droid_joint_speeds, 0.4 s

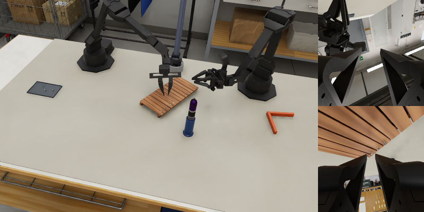R joints 71 27 88 -36 48 -97, 321 5 74, 53 19 -82, -18 98 11, 16. L joints 35 0 141 138 59 10, 333 134 196, 34 -94 1, 91 33 26, 36. Camera 1261 138 887, -72 -12 -69, -21 98 4

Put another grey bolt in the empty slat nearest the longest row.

[-0.03, -0.13, 0.15, 0.00, 0.14, 0.65, 0.82, 0.00, 0.00, 0.00, 0.00, 0.00, 0.00, 0.46]
